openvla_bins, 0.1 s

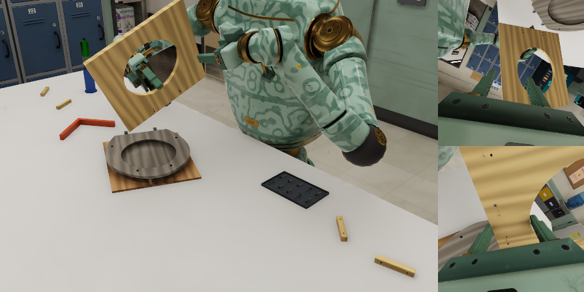R -159 -147 1259, 62 66 -43, -14 -44 -88, 78. L -14 -231 1099, -64 -11 76, -67 57 -48, 65. Base. Camera 1402, 0 -89 -46

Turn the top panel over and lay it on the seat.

125 133 132 137 123 137 153 136 140 126 114 131 130 96 128 128 128
